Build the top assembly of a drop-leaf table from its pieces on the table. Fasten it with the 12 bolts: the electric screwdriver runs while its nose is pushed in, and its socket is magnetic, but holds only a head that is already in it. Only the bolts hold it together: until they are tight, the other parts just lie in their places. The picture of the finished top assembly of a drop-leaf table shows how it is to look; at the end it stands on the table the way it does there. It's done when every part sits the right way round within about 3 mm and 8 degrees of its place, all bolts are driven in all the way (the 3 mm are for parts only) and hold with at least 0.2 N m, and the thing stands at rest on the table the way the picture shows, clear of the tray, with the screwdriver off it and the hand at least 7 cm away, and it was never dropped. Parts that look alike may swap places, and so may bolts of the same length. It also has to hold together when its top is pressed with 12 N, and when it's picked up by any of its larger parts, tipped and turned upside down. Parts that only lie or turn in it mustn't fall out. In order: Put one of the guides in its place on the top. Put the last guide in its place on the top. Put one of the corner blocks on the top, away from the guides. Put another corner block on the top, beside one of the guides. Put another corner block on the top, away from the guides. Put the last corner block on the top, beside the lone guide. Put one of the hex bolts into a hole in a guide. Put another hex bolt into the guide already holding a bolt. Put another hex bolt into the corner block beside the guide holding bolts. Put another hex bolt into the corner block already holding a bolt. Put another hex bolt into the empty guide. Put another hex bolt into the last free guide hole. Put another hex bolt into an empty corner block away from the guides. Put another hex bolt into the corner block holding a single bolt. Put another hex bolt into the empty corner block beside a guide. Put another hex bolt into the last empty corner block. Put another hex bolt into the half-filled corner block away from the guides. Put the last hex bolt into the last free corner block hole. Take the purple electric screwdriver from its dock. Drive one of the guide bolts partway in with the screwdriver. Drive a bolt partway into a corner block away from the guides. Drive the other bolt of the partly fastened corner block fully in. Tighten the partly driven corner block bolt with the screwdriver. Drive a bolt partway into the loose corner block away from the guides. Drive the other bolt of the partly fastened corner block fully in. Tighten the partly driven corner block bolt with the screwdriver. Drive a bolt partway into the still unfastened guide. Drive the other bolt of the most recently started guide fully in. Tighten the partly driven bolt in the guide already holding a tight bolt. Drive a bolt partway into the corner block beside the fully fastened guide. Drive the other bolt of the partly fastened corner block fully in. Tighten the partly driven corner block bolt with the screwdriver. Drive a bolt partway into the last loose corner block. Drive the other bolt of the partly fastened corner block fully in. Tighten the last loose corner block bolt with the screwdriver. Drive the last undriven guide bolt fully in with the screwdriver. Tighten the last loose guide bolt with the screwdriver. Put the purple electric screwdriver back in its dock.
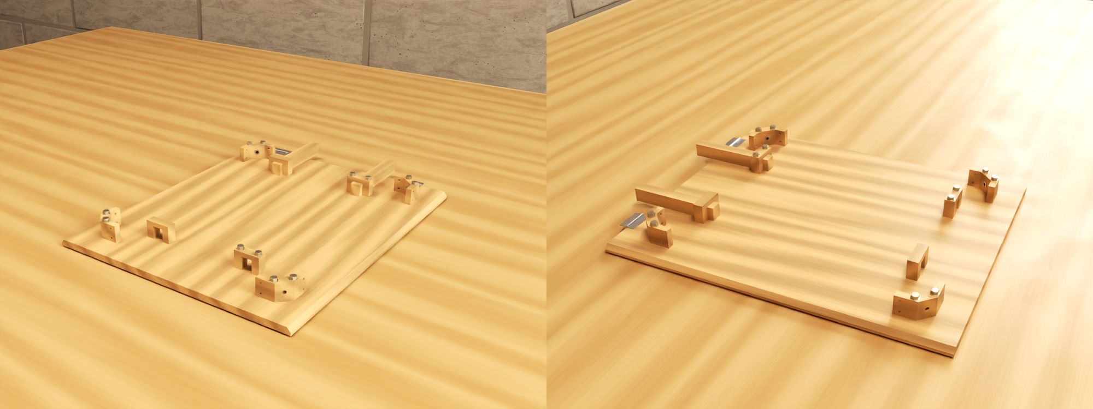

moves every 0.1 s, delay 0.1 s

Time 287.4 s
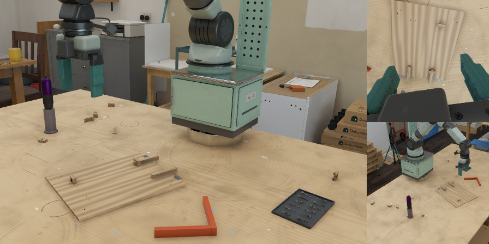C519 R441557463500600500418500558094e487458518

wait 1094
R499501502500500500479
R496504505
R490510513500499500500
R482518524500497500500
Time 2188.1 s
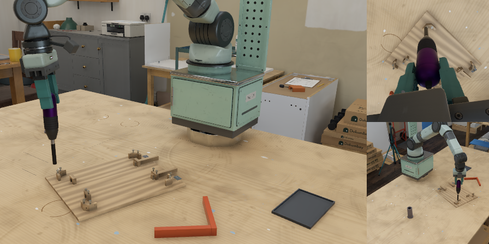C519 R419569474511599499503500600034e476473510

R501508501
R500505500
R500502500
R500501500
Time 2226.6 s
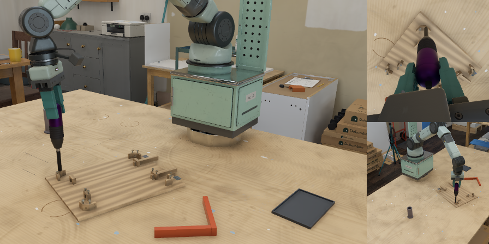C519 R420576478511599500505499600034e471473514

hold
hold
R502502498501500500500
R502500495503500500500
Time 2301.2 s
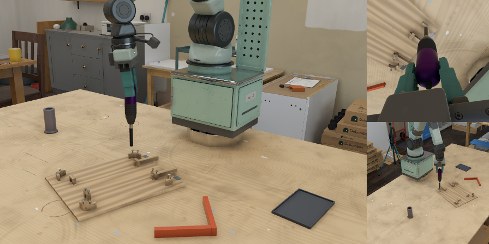C519 R465570510512599499507500600034e496445538

R501505500
R500503500
hold
hold
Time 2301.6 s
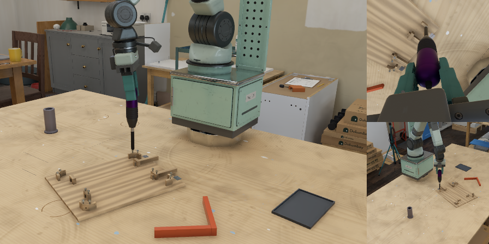C519 R466573510512599499506500600034e495446536

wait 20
R499499501
hold
hold
hold
hold
hold
hold
hold
hold
hold
hold
R500500500
R500501500
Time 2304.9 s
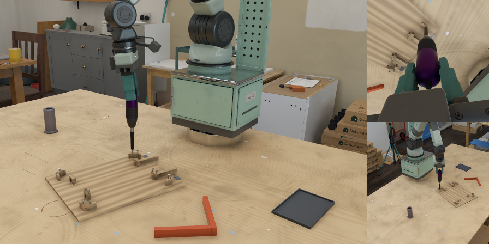C519 R466573510512599499506500600034e495446536

R500503500
R500504500
R500504500
hold
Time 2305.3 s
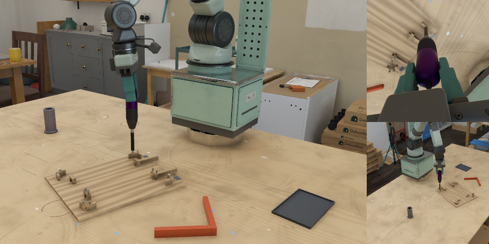C519 R466574510512599498506501600034e494446536

hold
hold
R500503501
hold
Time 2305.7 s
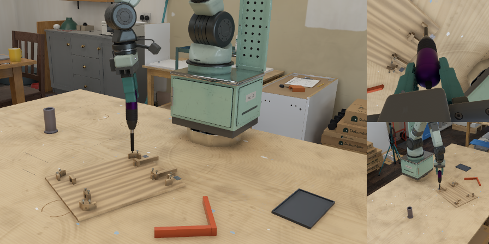C519 R466574510512599499506501600034e494446536

hold
R500503501
hold
hold
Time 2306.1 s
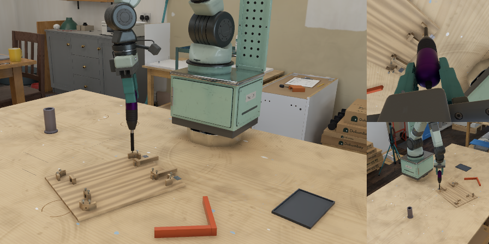C519 R466574510512599499506500600034e493446535

hold
hold
hold
R500503500
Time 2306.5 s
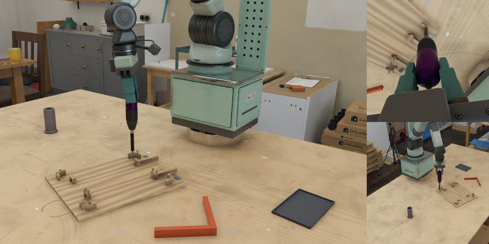C519 R466574510512599499506500600034e493446535

hold
hold
hold
hold
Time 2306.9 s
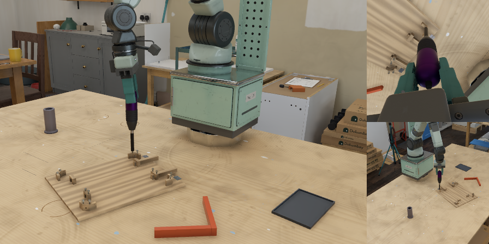C519 R466575510512599499506500600034e493447535

hold
hold
hold
hold
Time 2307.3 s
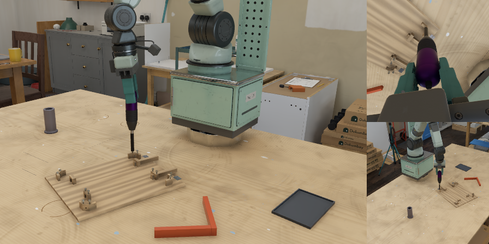C519 R466575510512599499506500600034e493447535

hold
hold
hold
hold
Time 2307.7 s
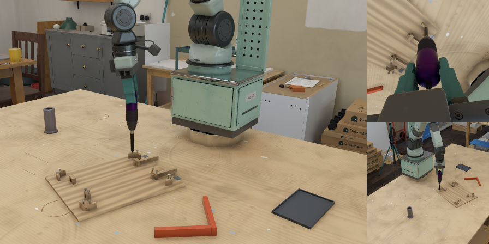C519 R466575510512599499506500600034e493447535

hold
hold
hold
hold
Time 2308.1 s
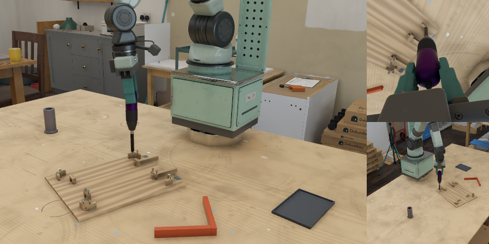C519 R466575510512599499506500600034e493447535

hold
hold
hold
hold
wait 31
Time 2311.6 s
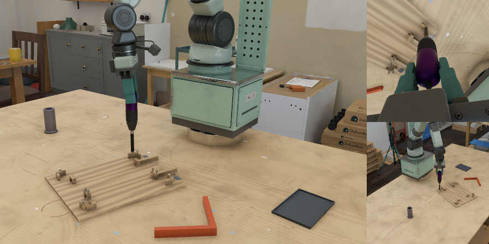C519 R466575510512599499506500600034e493447535

hold
hold
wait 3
R501501499
R501500497502501501500
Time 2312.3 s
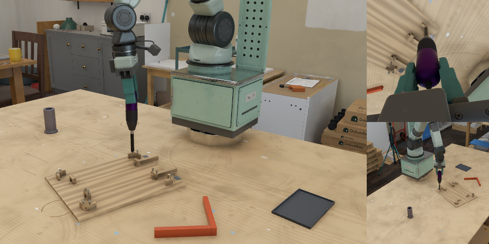C519 R466575510512599499506500600034e493447535

R501499493505501501500
R502500490507500501500
R503501487509500502500
R503501485510500503500
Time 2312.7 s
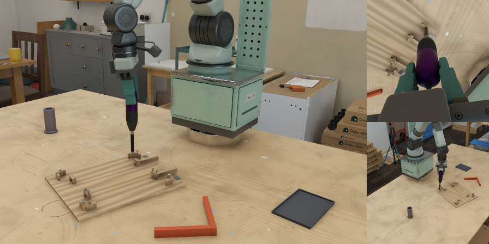C519 R466574507511599507507493599034e495448531

R503502484511500502500
R503502484512500502500
R504503483512500503500
R504504484511500503500
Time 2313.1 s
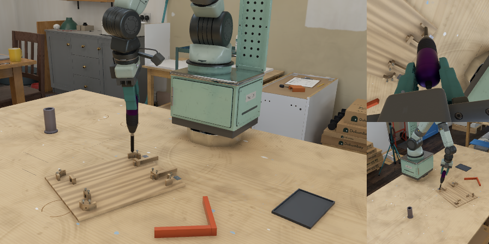C519 R467575500507597523508476597034e499452520

R504505483511500502500
R503504485510500502500
R503504487509500502500
R502502490506500501500
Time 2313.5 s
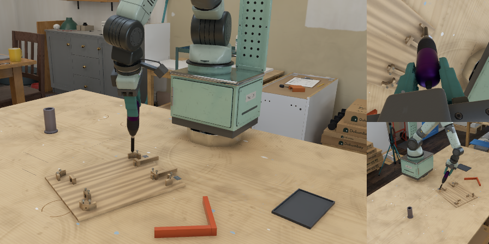C519 R469577494504592538509461592034e502459509

R501500494505500501500
R500497497
R500493501499500500500
R498486508493500499500
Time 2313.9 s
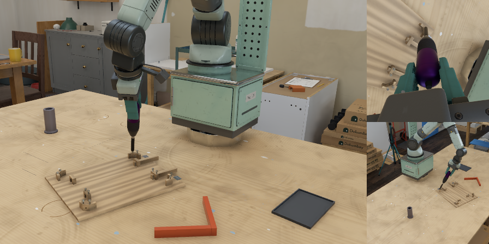C519 R469577492503590544509456590034e504462504

R497482515489500498500
R496484516489500498500
R497489514491501498500
R498490516489501497500
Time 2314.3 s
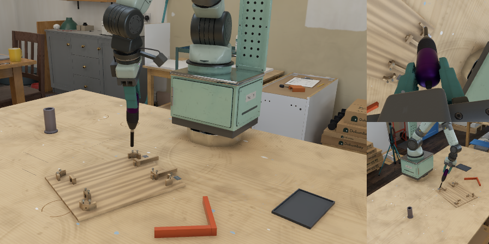C519 R468572497505595530508469595034e503454515

R498489520486501497500
R499491522484501497500
R500494520485500497500
R501497518488500497500
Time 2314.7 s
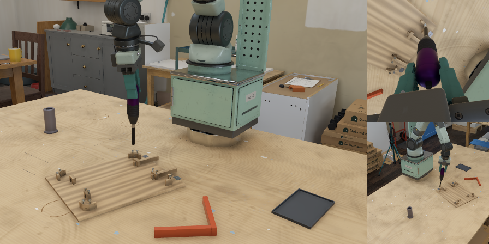C519 R468568505509599510509489599034e501446529

R500499513492500498500
R500500507496500499500
R500499502
hold
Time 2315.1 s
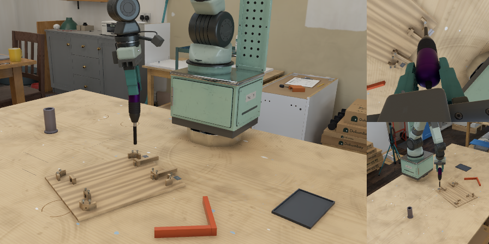C519 R468568510512599500508499600034e499444537

hold
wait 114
R501500500
R503501499
R505503499
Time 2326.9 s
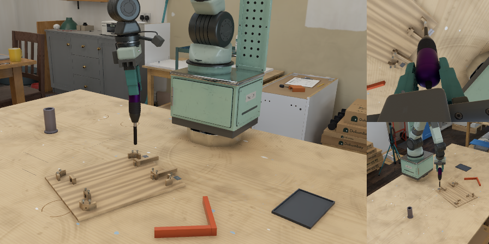C519 R468568510512599500508499600034e500444537

R504506499
R502508500
R501507500
R501504500
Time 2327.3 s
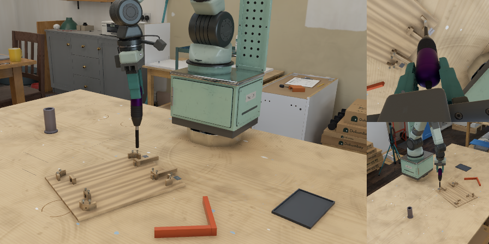C519 R469571509512599500508499600034e499444536

hold
R500500500
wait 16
R499499500
R498499500
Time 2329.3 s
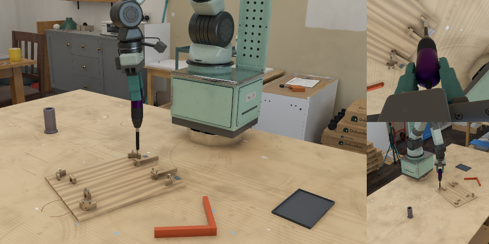C519 R470572509512599500508499600034e498445535

hold
hold
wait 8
R500500500
R500501500
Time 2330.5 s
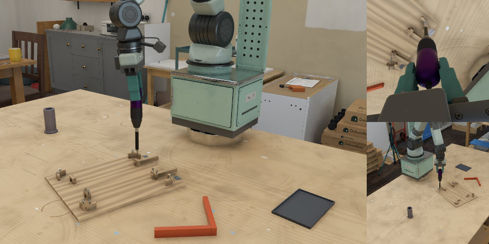C519 R469572509512599500508499600034e498445535

R500503500
R500503500
R500503500
R500504501
